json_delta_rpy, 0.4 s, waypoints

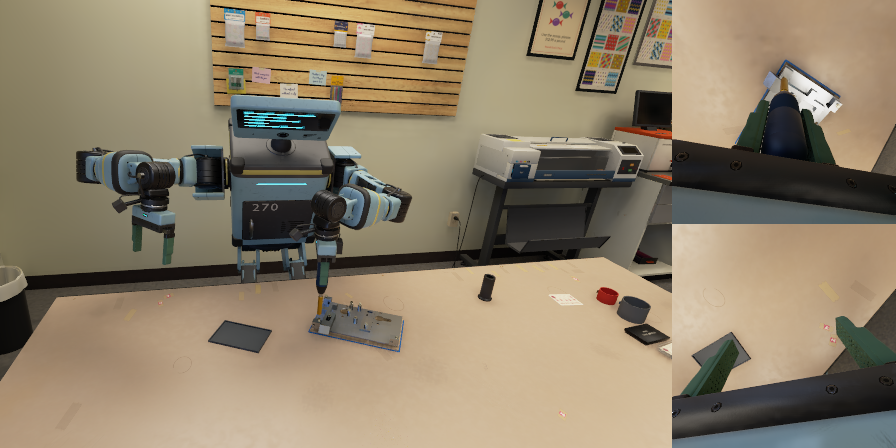R 454 -382 231, 12 -12 -98, -71 -70 0, 110. L 558 63 185, 0 -1 -100, -99 16 0, 34. Base. Camera 1467 -184 731, -89 27 -38, 26 96 7

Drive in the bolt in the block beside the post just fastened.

{"right": {"position": {"x": -0.2, "y": 0.0, "z": 0.1}}, "left": {"position": {"x": 0.6, "y": 1.2, "z": -8.2}, "rotation": {"roll": 0.0, "pitch": -0.1, "yaw": 0.0}, "grip": 0.00}}
